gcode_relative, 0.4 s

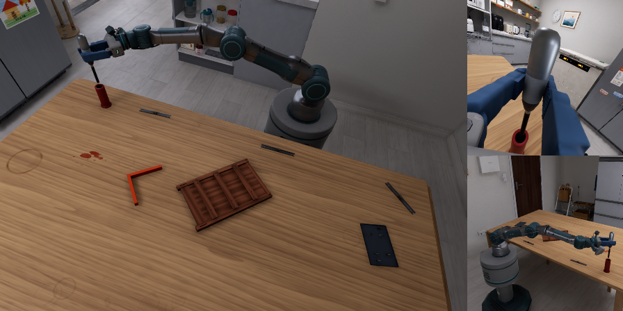R 374 -920 262, 71 -70 -10, -70 -71 -1, 29. Base. Camera 1110 -99 887, -60 -13 -79, -32 94 9

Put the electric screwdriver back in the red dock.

G91 G1 X1.9 Y-1.5 Z-36.5 A0.0 B0.0 C0.0 S0.0
